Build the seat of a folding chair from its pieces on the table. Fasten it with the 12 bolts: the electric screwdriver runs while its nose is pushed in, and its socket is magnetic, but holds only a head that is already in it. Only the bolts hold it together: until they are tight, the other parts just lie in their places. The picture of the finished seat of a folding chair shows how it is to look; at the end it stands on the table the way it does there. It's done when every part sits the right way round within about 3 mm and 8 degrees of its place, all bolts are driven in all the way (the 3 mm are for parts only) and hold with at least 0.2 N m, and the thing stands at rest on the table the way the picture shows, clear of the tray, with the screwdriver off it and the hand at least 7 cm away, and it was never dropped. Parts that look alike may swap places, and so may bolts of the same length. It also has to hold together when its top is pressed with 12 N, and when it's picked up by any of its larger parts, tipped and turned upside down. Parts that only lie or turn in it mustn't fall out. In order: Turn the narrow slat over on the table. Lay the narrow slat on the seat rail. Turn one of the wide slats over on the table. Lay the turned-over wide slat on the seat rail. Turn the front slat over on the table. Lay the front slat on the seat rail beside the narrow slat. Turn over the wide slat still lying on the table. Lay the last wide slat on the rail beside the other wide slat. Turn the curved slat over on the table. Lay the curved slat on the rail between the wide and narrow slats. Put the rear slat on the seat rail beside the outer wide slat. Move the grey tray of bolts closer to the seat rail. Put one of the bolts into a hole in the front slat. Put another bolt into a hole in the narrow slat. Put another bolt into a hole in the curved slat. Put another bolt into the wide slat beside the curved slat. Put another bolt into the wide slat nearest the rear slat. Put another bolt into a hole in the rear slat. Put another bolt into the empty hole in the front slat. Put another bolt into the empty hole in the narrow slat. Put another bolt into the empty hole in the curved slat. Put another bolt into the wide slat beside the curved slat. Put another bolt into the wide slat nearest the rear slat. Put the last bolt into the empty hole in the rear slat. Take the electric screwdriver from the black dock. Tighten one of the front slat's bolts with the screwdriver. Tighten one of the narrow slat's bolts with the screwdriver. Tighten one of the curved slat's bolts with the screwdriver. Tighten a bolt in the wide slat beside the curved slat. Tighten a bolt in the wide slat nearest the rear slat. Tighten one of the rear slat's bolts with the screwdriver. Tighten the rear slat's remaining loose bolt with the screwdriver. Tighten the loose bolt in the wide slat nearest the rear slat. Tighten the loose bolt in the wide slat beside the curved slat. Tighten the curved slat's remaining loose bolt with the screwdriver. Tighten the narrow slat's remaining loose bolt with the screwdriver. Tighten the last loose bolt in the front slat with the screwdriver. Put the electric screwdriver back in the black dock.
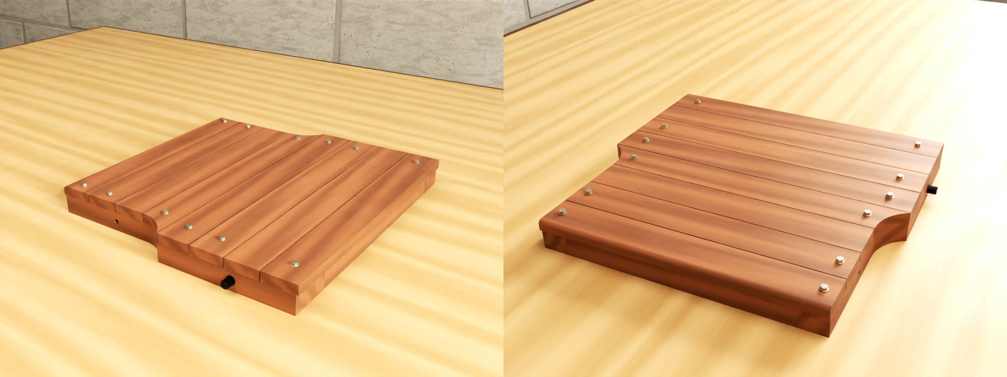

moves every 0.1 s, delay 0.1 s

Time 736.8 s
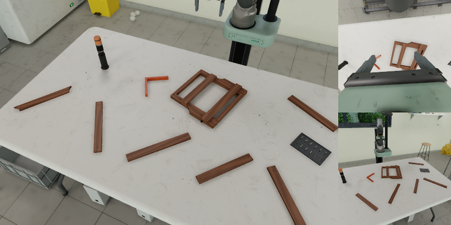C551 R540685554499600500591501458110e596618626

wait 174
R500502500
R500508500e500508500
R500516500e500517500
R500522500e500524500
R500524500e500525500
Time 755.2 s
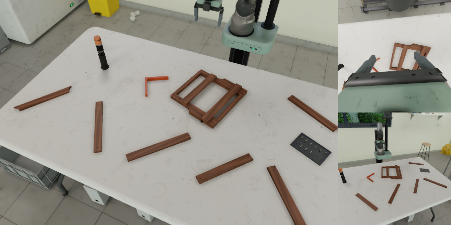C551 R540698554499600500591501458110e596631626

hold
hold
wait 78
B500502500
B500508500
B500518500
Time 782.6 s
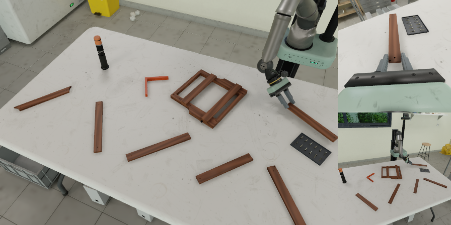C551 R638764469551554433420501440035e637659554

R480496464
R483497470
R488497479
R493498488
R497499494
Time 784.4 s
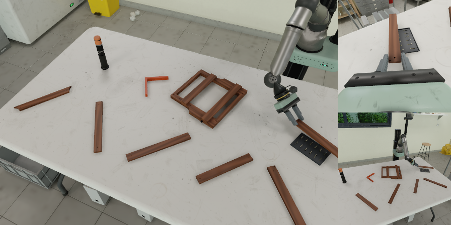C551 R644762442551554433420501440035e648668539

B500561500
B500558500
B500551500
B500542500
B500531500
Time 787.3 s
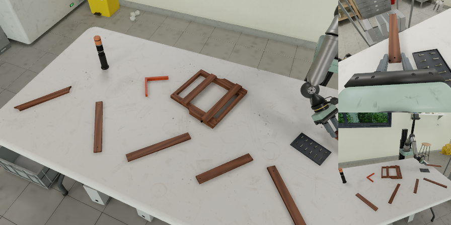C551 R679762426550554432419501441035e685668522

R485499478500514500500
R482498474500517500500
R481498473500518500500
R480499474500519500500
R480499474500519500500
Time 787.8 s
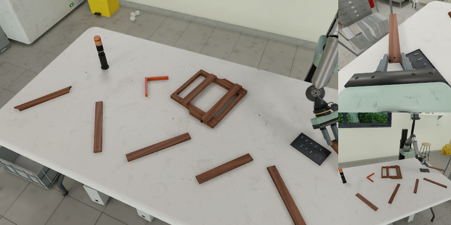C551 R671761414531554422407501464035e687669519

R481498473501518500500
R481498473501518501500
R481499473500518501500
R481499474500518500500
R481499474500519500500
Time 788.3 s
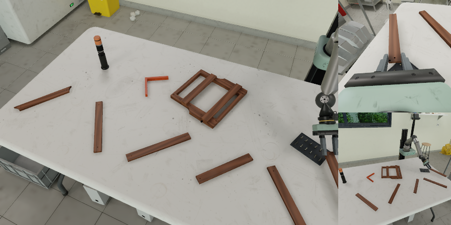C551 R660761398500556417400501501035e690673514

R481498474500518500500
R481499476500517500500
R485498482500514500500
R491497487500509501500
R494498493500504501500
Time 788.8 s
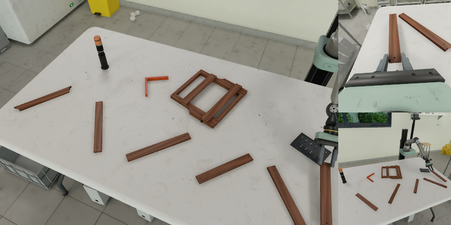C551 R651760386475557421405501531035e695680505

hold
R499499500
hold
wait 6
R500500500
R500508500
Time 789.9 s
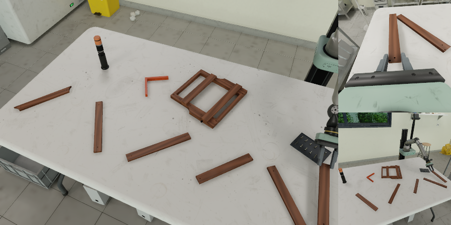C551 R650760385473557422405500532035e696682504

R499517500
R496520498
R491517497
R485512495500502500500
R482505492500503500500
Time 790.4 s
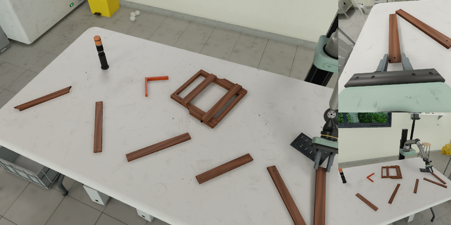C551 R649767385474557422405500532035e697687500

R482500487499507500500
R486499482499512500500
R493499477500514500500
R492499478500515501500
R497497482499513501500
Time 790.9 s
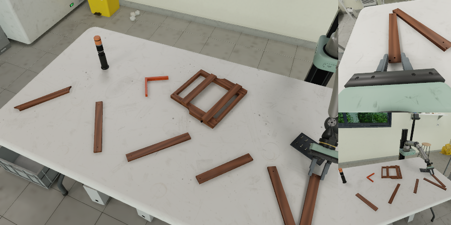C551 R641769377461557428412500547035e693700497

R507493485499510501500
R508488491498506501500
R507487496497502502500
R504490499
hold
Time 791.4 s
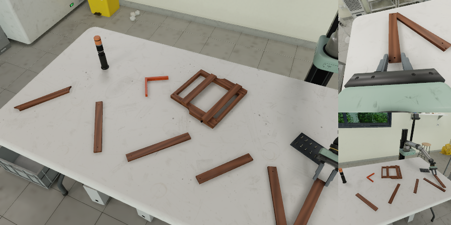C551 R642765371449554433421500561035e700707492

R501500500
hold
hold
hold
hold
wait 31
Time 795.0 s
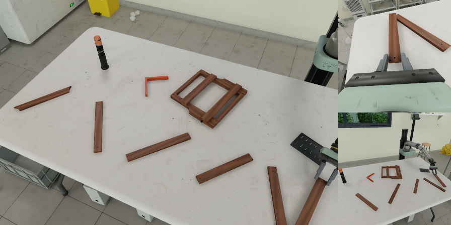C551 R643764370449554433420500560035e701706492

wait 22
R500493501
R499482503500499500500
R496474513504496498500
R493472528508492495500
R491470539511489493500
